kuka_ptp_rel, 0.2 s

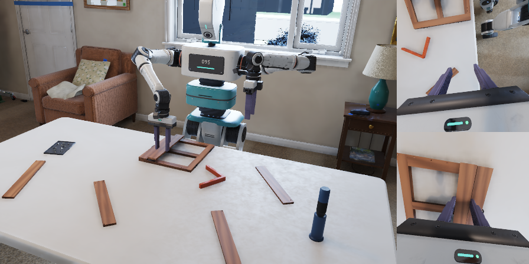R joints 101 9 -127 73 -67 61 55, 524 -68 40, 0 0 -100, 0 -100 0, 44. L joints 120 67 -105 114 -75 97 -44, 392 318 233, 0 0 -100, -100 0 0, 68. Torso joints 324. Base. Camera 1937 677 767, -86 -34 -37, -38 92 3

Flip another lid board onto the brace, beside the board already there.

R: PTP_REL {A1 -0.49, A2 0.04, A3 -0.21, A4 -0.23, A5 -0.25, A6 -0.37, A7 -0.14}
R: GRIP(31.0)
